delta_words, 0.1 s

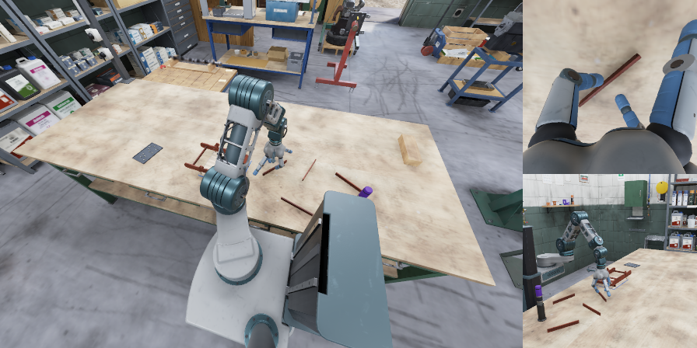R 66 730 601, 0 100 0, -61 0 79, 36, tips 0 -28 158, 124 0 139, 0 27 157, -124 0 139. Base. Head -75 54. Camera 778, 0 81 59, 100 0 0

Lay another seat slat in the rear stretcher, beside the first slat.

R right 2 down 1 open 1i500500500m500501500r500500500 B500500500
